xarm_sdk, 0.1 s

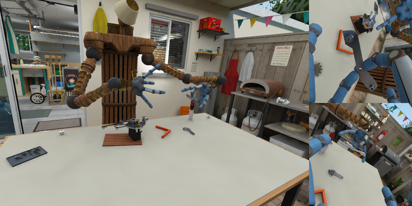R 588 170 359, -3 100 -6, 99 3 -13, 172, tips 0 -96 179, 146 0 158, 0 95 179, -146 0 158. L 571 463 274, -3 -85 -52, 34 -50 80, 20, tips 0 19 163, 115 0 177, 0 -21 163, -115 0 177. Base. Camera 1548 -196 540, -90 33 -27, 33 94 7
right.set_servo_cartesian([587.6, 169.5, 358.8, -116.5, -81.8, 28.2])
right.set_gripper_position(747)
right.move_thumb(0.0, -95.8, 179.1)
right.move_index(145.9, -0.3, 157.6)
right.move_middle(-0.2, 95.4, 178.9)
right.move_ring(-146.0, 0.2, 157.6)
left.set_servo_cartesian([571.3, 463.0, 274.0, 123.2, 18.0, 9.2])
left.set_gripper_position(89)
left.move_thumb(0.0, 19.5, 162.7)
left.move_index(115.2, 0.0, 177.2)
left.move_middle(0.4, -20.6, 162.6)
left.move_ring(-114.9, 0.0, 176.7)
base.move(0.0, 0.0, 0.0)

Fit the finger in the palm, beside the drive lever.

right.set_servo_cartesian([587.7, 170.0, 358.4, -116.8, -81.8, 28.5])
right.set_gripper_position(751)
right.move_thumb(0.0, -95.9, 179.1)
right.move_index(146.1, -0.3, 157.4)
right.move_middle(-0.2, 95.5, 179.4)
left.set_servo_cartesian([573.6, 417.2, 289.5, 116.1, 21.2, 7.8])
left.set_gripper_position(24)
left.move_thumb(0.0, 14.4, 159.5)
left.move_index(115.3, 0.0, 177.1)
left.move_middle(0.9, -9.0, 154.0)
left.move_ring(-115.0, 0.0, 176.7)
base.move(0.0, -0.1, 0.0)
